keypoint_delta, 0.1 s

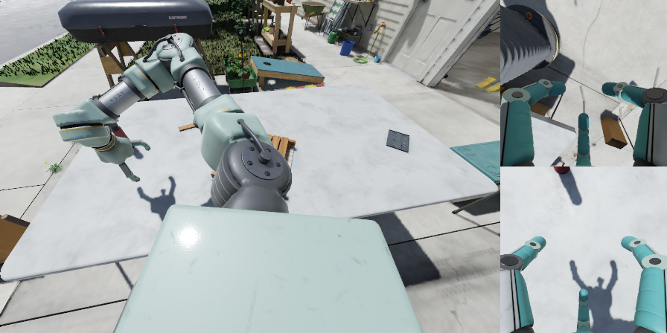R -430 459 401, -18 92 35, 98 20 -3, 124, tips 0 -70 147, 61 35 147, -61 35 147. L -443 314 -369, 0 100 0, -34 0 -94, 60, tips 0 38 139, 33 -19 140, -32 -19 139. Base. Head -85 50. Camera 1345, 0 77 64, 100 0 0

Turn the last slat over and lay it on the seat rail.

R520504552491480532500508492t500494500i505503500m495503500 L500500500499500496502500504t500500500i500500500m500500500 B500500500
